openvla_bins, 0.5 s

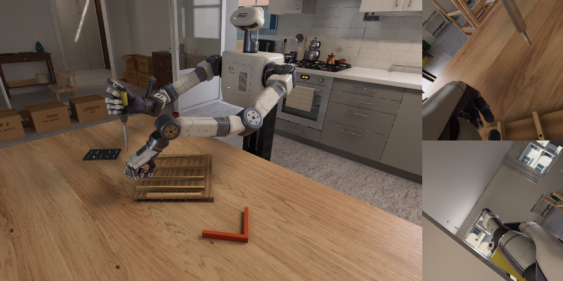R -293 -132 791, 21 18 -96, -96 -12 -24, 0, tips 68 94 79, 24 55 92, 5 48 87, -11 45 83, -29 49 77. L -249 138 871, -2 90 43, 94 -13 31, 3, tips 18 -33 107, 18 -60 108, 6 -43 74, -10 -40 66, -21 -39 60. Base. Camera 564, 1 -90 -43

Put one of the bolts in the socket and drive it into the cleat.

128 128 128 128 128 128 0 128 128 128 128 128 128 128 128 128 128 128 128 128 127 128 128 128 127 128 128 128 10 128 128 128 128 128 128 128 128 128 128 128 128 128 128 128 128 159 150
